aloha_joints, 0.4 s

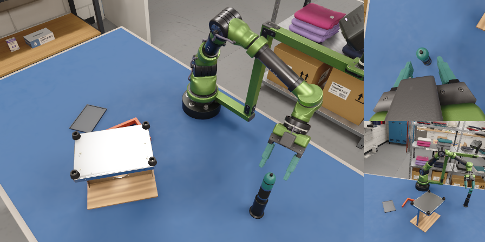R joints -53 28 38 92 -83 80 79, 204 460 203, 60 11 -79, 17 -99 -1, 62. Camera 737 625 913, -49 -49 -72, -72 70 1
[-0.919, 0.497, 0.657, 1.607, -1.444, 1.400, 1.377, 0.66]

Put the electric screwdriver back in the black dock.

done
